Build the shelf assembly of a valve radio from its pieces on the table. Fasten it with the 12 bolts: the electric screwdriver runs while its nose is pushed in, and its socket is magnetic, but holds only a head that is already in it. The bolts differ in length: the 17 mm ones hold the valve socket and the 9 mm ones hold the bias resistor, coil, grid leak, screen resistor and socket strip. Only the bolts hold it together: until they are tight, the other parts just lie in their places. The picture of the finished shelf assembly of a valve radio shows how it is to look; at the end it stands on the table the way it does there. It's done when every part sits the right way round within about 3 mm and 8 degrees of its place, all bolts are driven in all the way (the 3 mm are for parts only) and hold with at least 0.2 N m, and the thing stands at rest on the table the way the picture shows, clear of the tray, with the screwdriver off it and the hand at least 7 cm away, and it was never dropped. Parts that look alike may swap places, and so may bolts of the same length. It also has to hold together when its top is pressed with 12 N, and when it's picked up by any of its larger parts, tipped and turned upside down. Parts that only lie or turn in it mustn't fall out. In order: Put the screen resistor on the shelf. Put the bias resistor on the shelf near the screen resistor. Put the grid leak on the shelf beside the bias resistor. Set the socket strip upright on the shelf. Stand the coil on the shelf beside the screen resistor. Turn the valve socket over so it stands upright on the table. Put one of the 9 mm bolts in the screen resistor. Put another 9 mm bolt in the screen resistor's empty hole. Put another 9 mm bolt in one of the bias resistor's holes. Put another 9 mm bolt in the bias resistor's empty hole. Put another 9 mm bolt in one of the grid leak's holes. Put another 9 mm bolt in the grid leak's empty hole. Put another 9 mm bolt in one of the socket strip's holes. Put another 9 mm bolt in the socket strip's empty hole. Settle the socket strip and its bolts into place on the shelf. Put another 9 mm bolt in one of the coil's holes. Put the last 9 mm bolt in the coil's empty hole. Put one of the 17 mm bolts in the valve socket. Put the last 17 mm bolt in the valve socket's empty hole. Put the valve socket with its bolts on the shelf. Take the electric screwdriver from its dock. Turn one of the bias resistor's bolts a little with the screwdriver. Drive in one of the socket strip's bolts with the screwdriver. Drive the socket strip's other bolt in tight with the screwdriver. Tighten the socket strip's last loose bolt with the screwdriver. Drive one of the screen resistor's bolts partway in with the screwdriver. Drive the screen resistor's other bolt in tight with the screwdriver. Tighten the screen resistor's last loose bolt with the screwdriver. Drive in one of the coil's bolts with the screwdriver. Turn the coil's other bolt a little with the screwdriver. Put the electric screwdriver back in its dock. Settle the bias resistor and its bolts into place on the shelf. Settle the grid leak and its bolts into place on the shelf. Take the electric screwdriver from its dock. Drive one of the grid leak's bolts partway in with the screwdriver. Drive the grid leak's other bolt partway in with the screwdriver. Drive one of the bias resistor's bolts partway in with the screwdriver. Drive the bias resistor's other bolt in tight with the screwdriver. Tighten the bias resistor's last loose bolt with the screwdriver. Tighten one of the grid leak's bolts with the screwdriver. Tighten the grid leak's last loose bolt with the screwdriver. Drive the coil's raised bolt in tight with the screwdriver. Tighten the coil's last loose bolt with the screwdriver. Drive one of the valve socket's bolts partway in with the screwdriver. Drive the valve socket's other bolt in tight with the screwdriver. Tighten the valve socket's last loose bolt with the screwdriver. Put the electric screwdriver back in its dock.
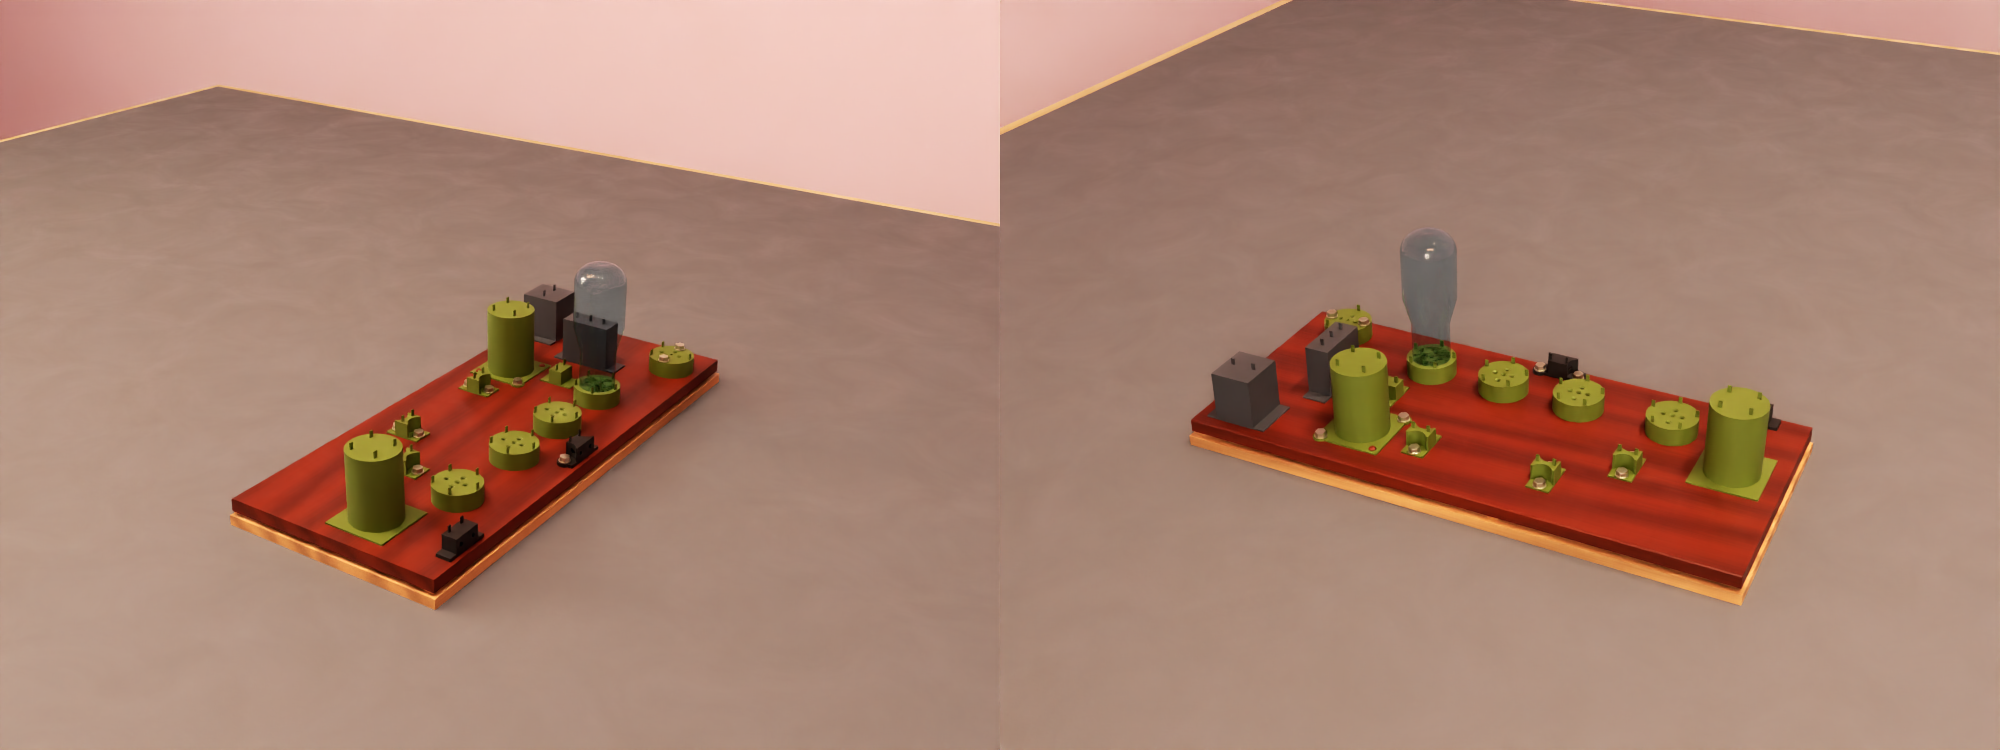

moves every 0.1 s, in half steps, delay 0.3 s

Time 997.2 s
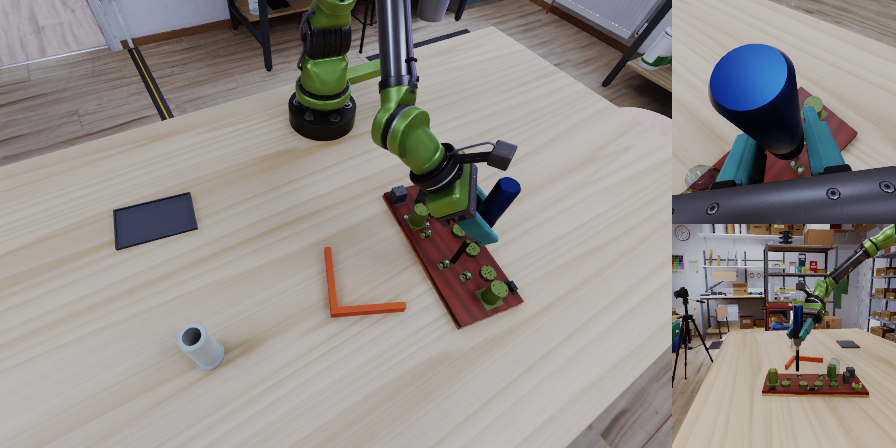C555 R568608328574565482476501403037e512525399

R498506501
R498504501
hold
R498502501
hold
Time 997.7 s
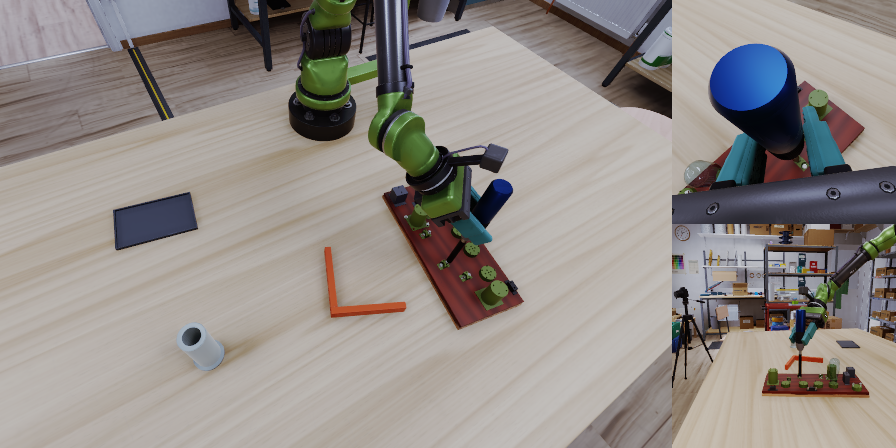C555 R567612329574565482476501403037e512525399

R500502500
hold
hold
R501500497
hold
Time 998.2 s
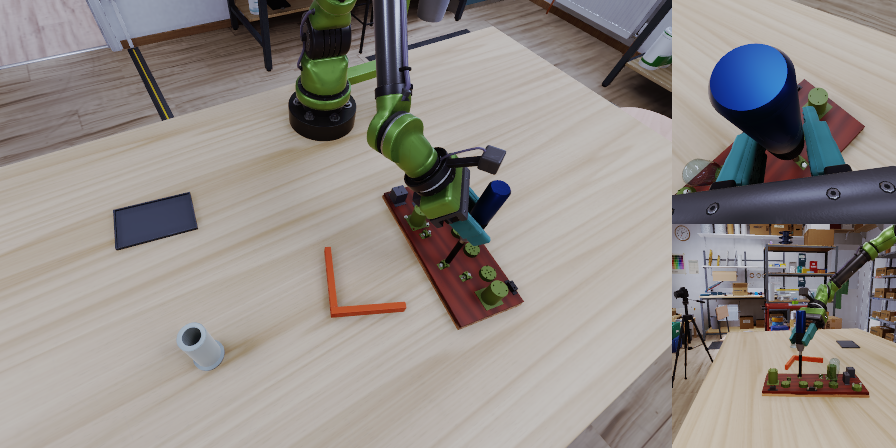C555 R567612329574565482476501403037e512525399

hold
hold
R502502499
hold
R502502499
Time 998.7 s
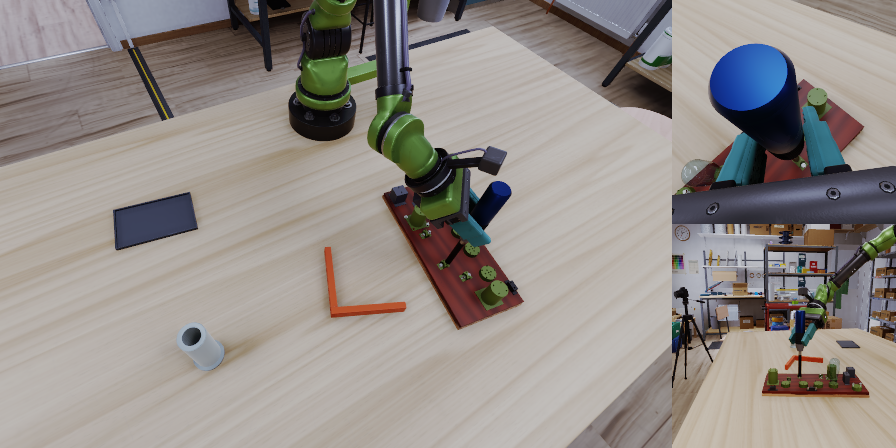C555 R567612329574565482476501403037e512526398

R501502497
hold
hold
R501504502
hold
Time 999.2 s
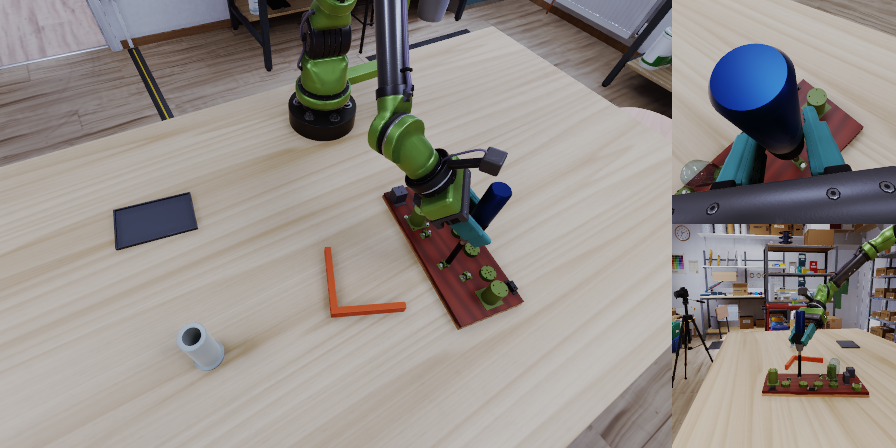C555 R567612329574565482476501403037e512526398

R503504501
R502504499
hold
R502504499
hold
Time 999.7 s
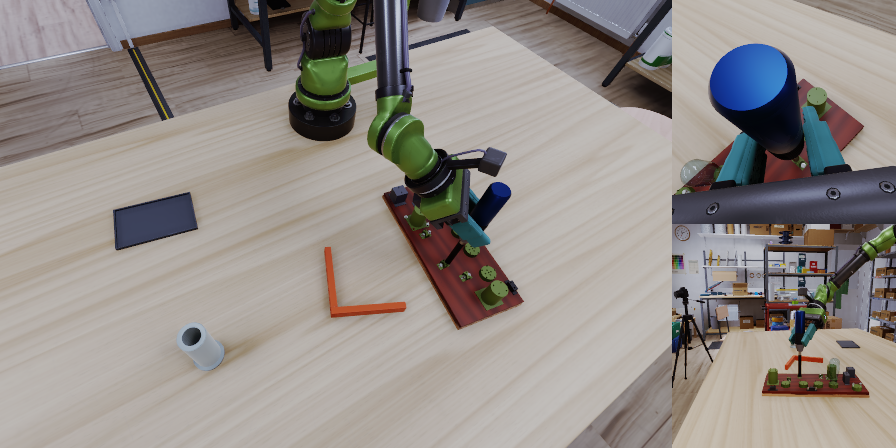C555 R567613329574565482476501403037e512526398

hold
hold
hold
hold
R502500499
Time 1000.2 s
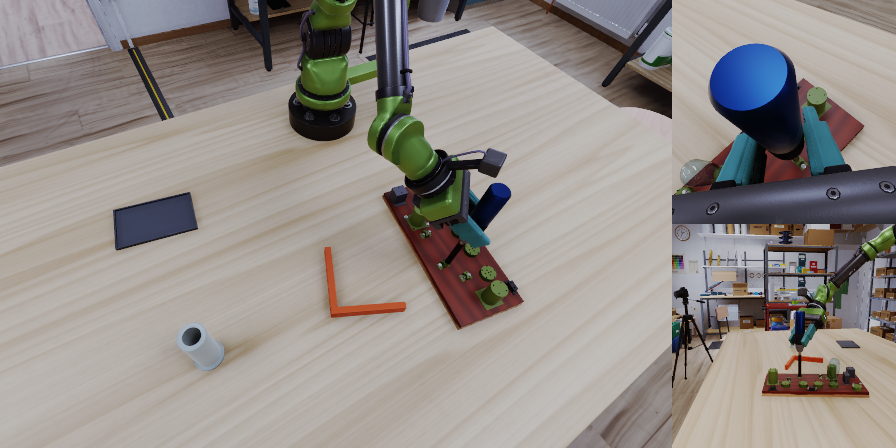C555 R567613329574565483476501403037e513526398

R504498498
hold
hold
hold
hold
